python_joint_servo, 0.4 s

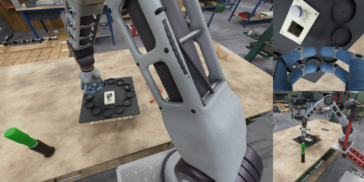R joints -28 35 105 3 38 -94, 772 273 138, 2 5 -100, -50 87 3, 5, tips 19 -11 131, 18 11 131, -18 11 131, -18 -11 130. Torso joints 405. Base. Head -16 48. Camera 290 168 614, 64 -18 -74, -27 -96 0
arm.servo_j([-0.496, 0.608, 1.831, 0.050, 0.662, -1.640])
arm.gripper.move(0.005)
arm.move_thumb(0.019, -0.011, 0.131)
arm.move_index(0.018, 0.011, 0.131)
arm.move_middle(-0.018, 0.011, 0.131)
arm.move_ring(-0.018, -0.011, 0.130)
torso.move(0.405)
base.move(0.000, 0.000, 0.000)
head.move(-0.277, 0.838)

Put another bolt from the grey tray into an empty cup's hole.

arm.servo_j([-0.343, 0.547, 1.932, 0.059, 0.635, -1.357])
arm.move_thumb(0.019, -0.011, 0.130)
arm.move_index(0.018, 0.010, 0.131)
arm.move_ring(-0.018, -0.011, 0.131)
